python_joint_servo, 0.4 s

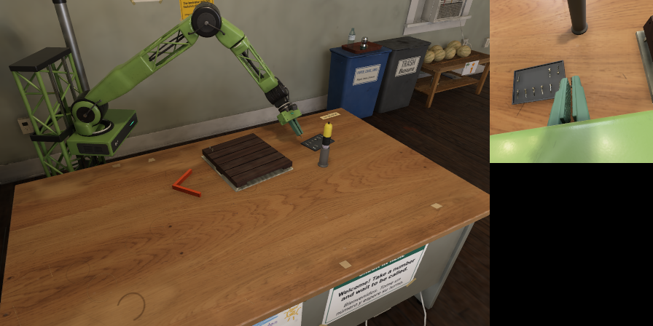R joints -10 53 91 -85 35 -55, 1064 34 64, 54 -49 -69, -68 -74 0, 6. Torso joints 569. Base. Camera 927 -1421 876, -8 83 -56, 100 9 -1
arm.servo_j([-0.172, 0.918, 1.584, -1.477, 0.617, -0.952])
arm.gripper.move(0.006)
torso.move(0.569)
base.move(0.000, 0.000, 0.000)

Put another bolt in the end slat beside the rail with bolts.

arm.servo_j([-0.104, 0.814, 1.739, -1.123, 0.472, -1.247])
arm.gripper.move(0.000)
